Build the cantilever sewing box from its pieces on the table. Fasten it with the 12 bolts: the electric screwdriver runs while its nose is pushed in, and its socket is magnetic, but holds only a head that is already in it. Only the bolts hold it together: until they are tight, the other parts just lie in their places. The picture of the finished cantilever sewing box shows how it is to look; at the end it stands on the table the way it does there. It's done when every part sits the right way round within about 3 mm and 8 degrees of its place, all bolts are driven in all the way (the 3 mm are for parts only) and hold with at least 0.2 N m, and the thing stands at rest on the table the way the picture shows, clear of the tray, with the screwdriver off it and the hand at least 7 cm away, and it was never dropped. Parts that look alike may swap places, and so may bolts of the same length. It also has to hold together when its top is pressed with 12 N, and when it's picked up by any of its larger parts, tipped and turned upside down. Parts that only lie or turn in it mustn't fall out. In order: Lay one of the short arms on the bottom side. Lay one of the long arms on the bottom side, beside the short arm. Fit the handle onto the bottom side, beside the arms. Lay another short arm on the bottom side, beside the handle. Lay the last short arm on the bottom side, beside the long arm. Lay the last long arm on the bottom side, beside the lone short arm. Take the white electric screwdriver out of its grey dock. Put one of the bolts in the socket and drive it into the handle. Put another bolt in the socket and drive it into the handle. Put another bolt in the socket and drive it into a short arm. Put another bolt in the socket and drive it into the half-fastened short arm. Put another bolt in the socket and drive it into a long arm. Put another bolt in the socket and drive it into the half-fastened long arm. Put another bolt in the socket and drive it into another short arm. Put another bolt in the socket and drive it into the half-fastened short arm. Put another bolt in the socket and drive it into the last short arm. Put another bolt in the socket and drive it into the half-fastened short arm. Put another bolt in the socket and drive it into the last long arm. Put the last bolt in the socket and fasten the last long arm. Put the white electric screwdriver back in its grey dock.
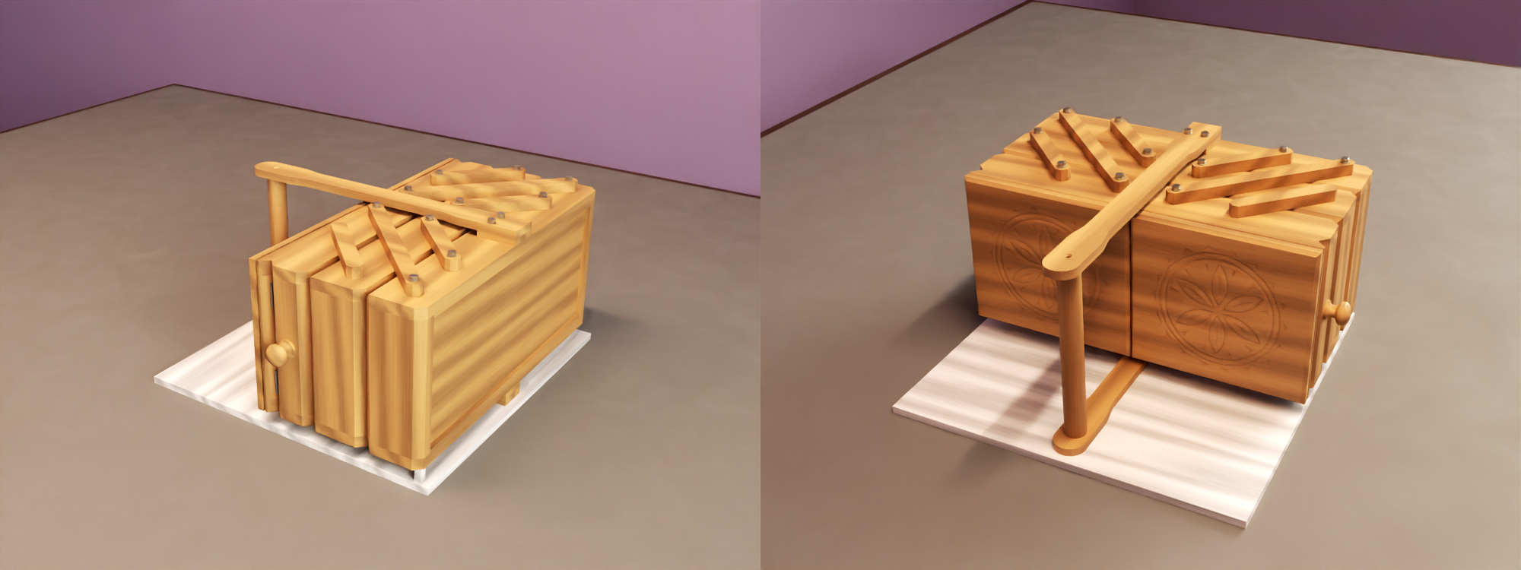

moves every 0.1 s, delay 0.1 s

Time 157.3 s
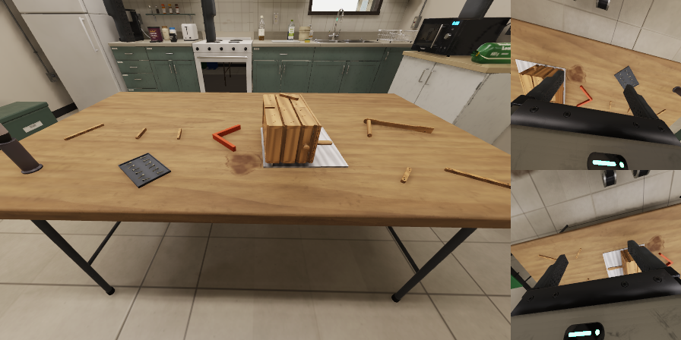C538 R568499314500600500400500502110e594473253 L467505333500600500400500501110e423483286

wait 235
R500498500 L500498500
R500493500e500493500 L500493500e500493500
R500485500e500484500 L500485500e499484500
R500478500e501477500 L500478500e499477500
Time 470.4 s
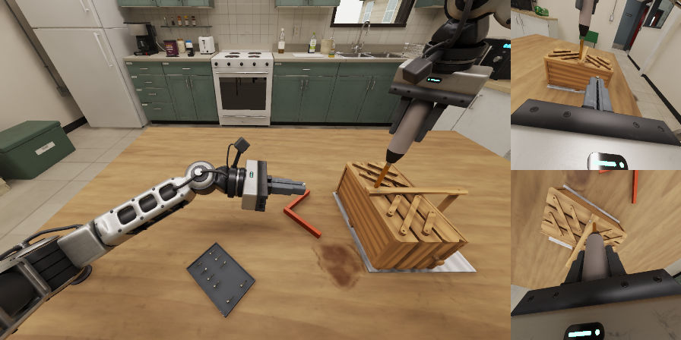C538 R576546339510599509430500572035e610507275 L525570324599512499499500400001e412578284

hold
hold
R500504500
hold
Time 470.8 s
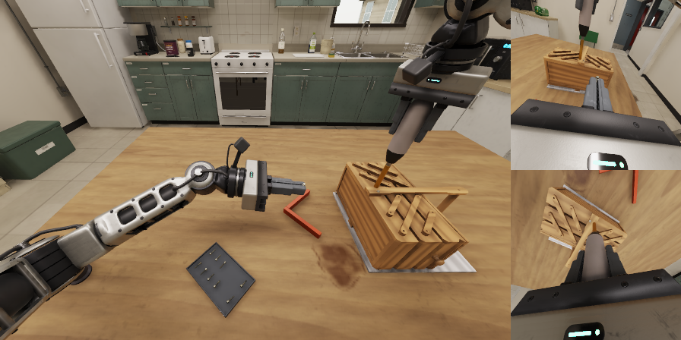C538 R576546339510599509430500572035e610507275 L525570324599512499499500400001e412578284

hold
R500504500
hold
hold
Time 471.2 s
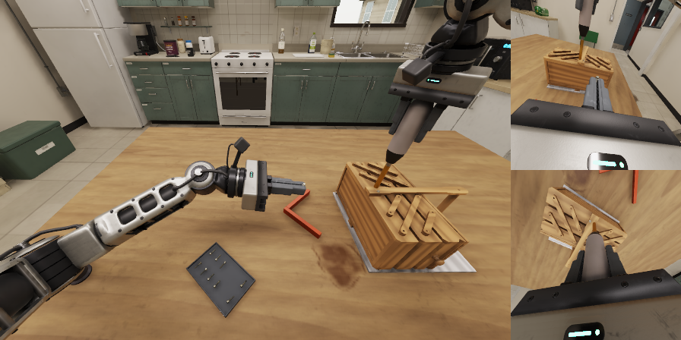C538 R576546339510599509430500572035e610507275 L525570324599512499499500400001e412578284

R501504500
hold
R500504500
R500504500
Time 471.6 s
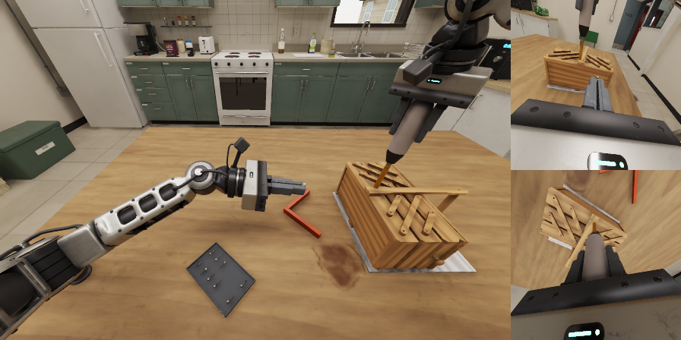C538 R576546339509599509430500572035e610507275 L525570324599512499499500400001e412578284

hold
hold
R500505500
hold
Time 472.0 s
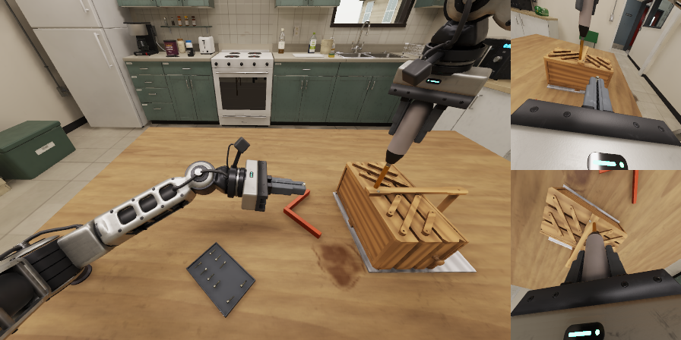C538 R576547339509599509430500572035e610507275 L525570324599512499499500400001e412578284

hold
hold
hold
hold
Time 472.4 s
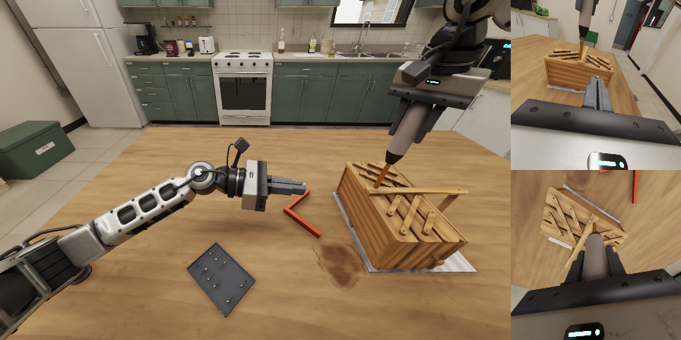C538 R576547339510599509430500572035e610507275 L525570324599512499499500400001e412578284

hold
hold
hold
hold
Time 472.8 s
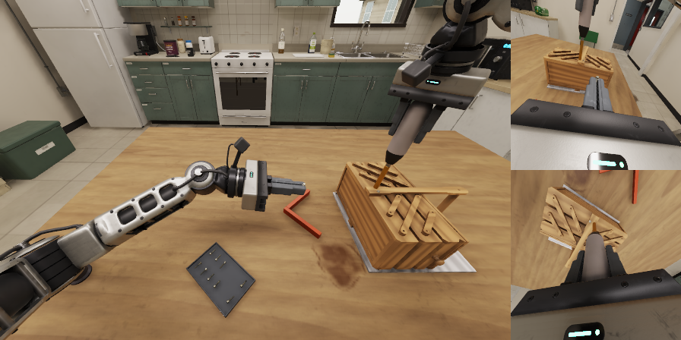C538 R576547339509599509430500571035e610507275 L525570324599512499499500400001e412578284

hold
hold
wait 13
R501503500
R501501500
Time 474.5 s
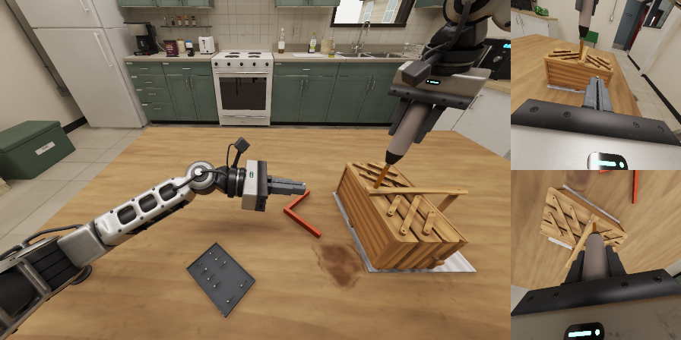C538 R576547339509599509430500572035e610507275 L525570324599512499499500400001e412578284

R501499500
R500497500
R499494500
R496488499
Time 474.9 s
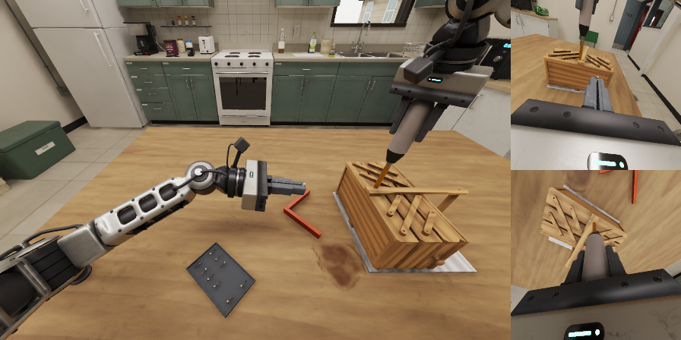C538 R576546339509599509430500572035e609507274 L525570324599512499499500400001e412578284

R492482497
R484478495e491486502
R476477494
R468477492
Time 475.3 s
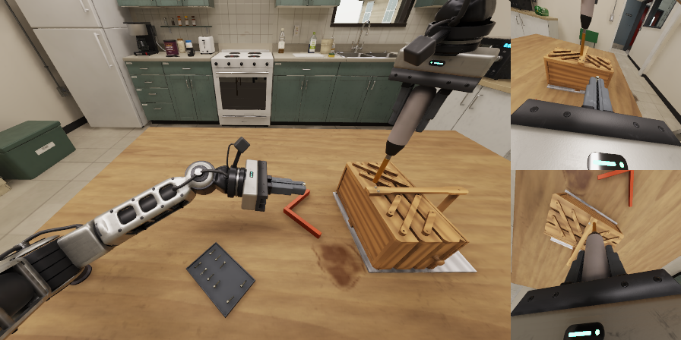C538 R570538337509599509430500572035e606502276 L525570324599512499499500400001e412578284

R462480490
R457484489
R455487489
R453490488e476485510
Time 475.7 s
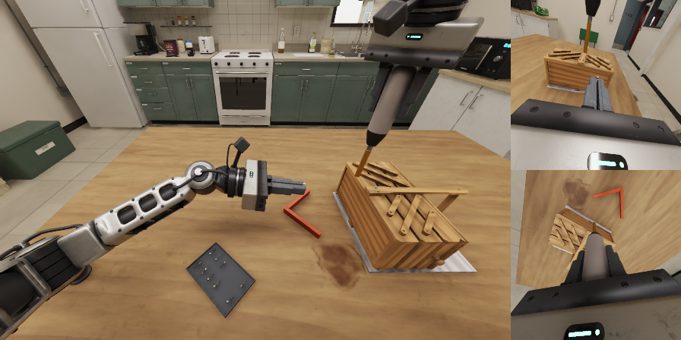C538 R552531333509599509431500572035e598496280 L525570324599512499499500400001e412578284

R453493488
R454495488
R458496490
R466496492e478490506
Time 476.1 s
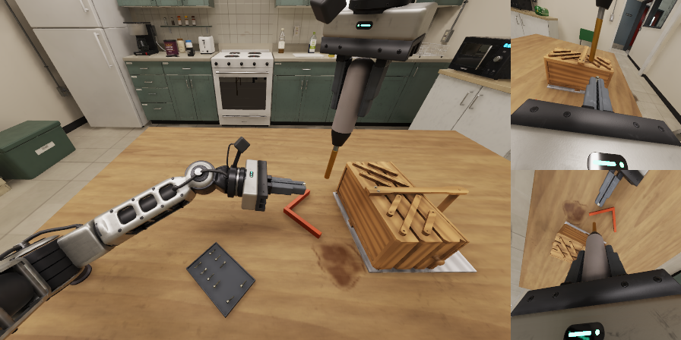C538 R533529328509599509431500572035e587491284 L525570324599512499499500400001e412578284

R475497494
R486498496
R493499498
hold
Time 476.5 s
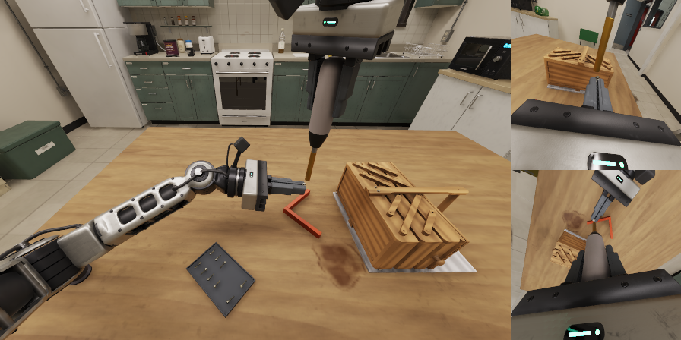C538 R526528326509599509431500572035e582489285 L525570324599512499499500400001e412578284

hold
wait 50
L500499500
L501498501
L502496502
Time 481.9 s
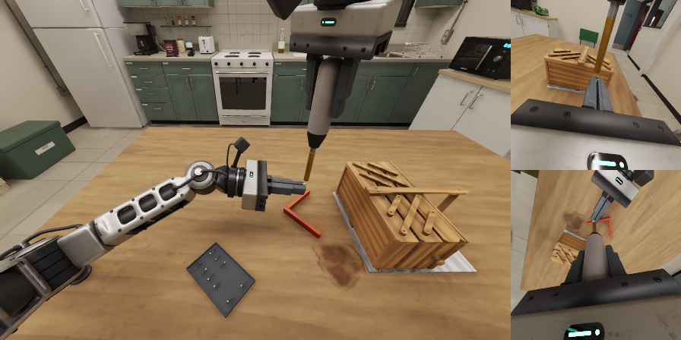C538 R526528326509599509431500572035e582489285 L525570324599512499499500400001e412577284

L502495502
L501494501
L500494500
L500493500
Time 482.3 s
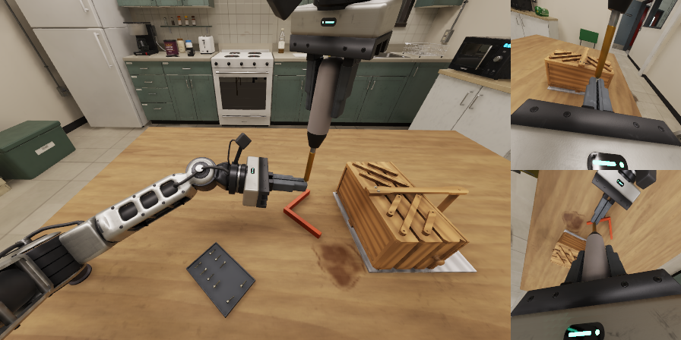C538 R526528326509599509431500572035e582489285 L525568325599512499499500400001e412576286

L500492500
L500493500
hold
hold
